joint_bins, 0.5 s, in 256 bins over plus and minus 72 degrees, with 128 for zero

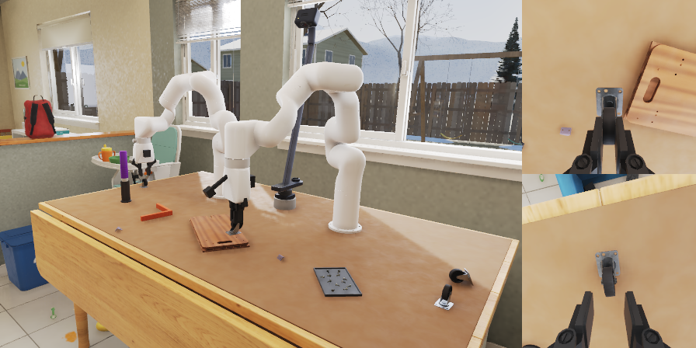R joints -21 12 -47 132 14 41 24, 231 -745 89, 0 0 -100, -98 20 0, 32. L joints 33 8 -16 123 3 49 -2, 515 187 136, 0 0 -100, -30 -95 0, 12. Camera 1305 929 500, -76 -62 -21, -64 77 2

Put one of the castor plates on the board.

128 128 128 128 128 128 128 92 137 119 143 138 123 126 90 1
